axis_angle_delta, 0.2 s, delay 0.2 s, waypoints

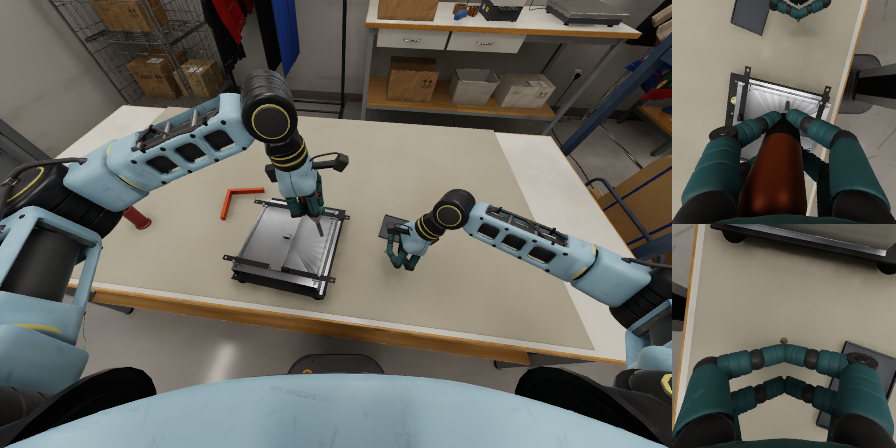R 409 -156 71, 0 38 -92, 100 0 0, 0, tips 19 -4 108, 19 5 108, -19 5 109, -19 -5 109. L 426 52 263, 6 -15 -99, -100 -1 -6, 4, tips 21 10 128, 19 -10 129, -19 -2 129, -19 8 130. Base. Head 0 55. Camera 126 -1 631, 57 0 -82, 0 -100 0

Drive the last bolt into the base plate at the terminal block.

right position: -0.1 1.0 0.1; rotation: 1.00 0.01 0.00 8.5; thumb: 0.0 0.1 0.0; index: 0.0 -0.3 -0.1; middle: 0.0 -0.4 -0.2; ring: 0.0 0.4 -0.2
left position: -0.7 -2.5 -0.3; rotation: -1.00 0.01 0.00 6.0; gripper: 0.0; thumb: -0.3 -1.5 -0.8; index: 0.0 2.6 -1.7; middle: 0.0 2.6 -1.9; ring: 0.0 -3.1 -2.1
base: 0.0 -0.1 0.0
head: -0.6 -0.1
